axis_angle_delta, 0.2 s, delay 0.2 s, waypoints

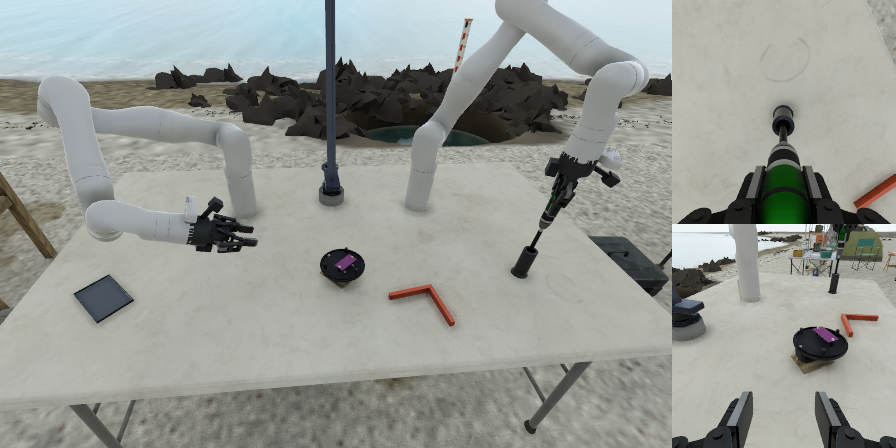R 405 -261 171, -26 88 -40, 96 29 0, 50. L 440 548 258, 1 0 -100, 86 -51 1, 30. Camera 1085 -98 741, -78 9 -62, 9 100 2

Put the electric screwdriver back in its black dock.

right position: 0.0 0.0 0.0; rotation: -0.74 0.61 -0.30 0.3; gripper: 5.1
left position: 0.0 0.1 -3.4; rotation: 0.05 -0.11 -0.99 1.7; gripper: 0.0
